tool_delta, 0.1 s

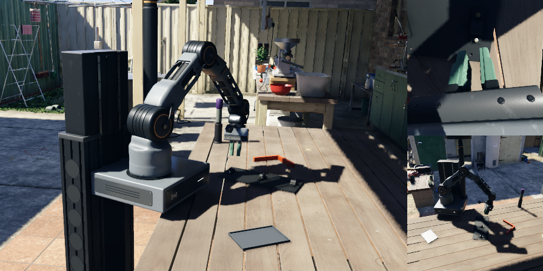R 145 490 1637, -5 96 -27, -98 1 21, 16. Base. Camera 571, 1 25 97, 100 -3 0

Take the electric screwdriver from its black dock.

R500500500 B500500501
